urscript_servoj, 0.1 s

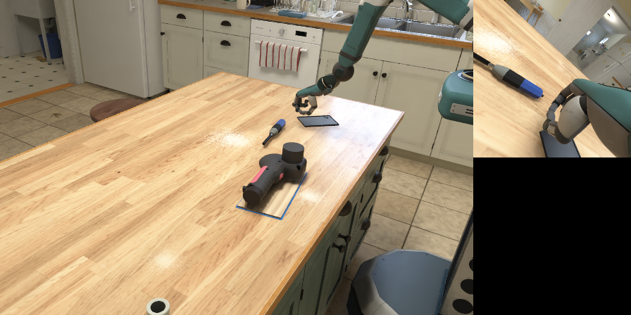R joints 3 55 110 -26 2, 618 -14 56, 8 2 -100, 99 -9 7, 0, tips 18 39 107, 19 51 107, 7 45 63. Torso joints 698. Base. Camera 78 1395 653, 45 -76 -47, -85 -52 4
servoj([0.0547, 0.9546, 1.9177, -0.4509, 0.0429])
rq_move(255)
set_thumb([0.018, 0.039, 0.107])
set_index([0.019, 0.051, 0.107])
set_middle([0.007, 0.045, 0.063])
set_torso([0.698])
set_base([0.000, 0.000, 0.0000])

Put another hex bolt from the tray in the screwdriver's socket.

servoj([-0.0350, 0.9754, 1.9338, -0.5608, 0.0836])
set_thumb([0.019, 0.044, 0.104])
set_index([0.020, 0.047, 0.105])
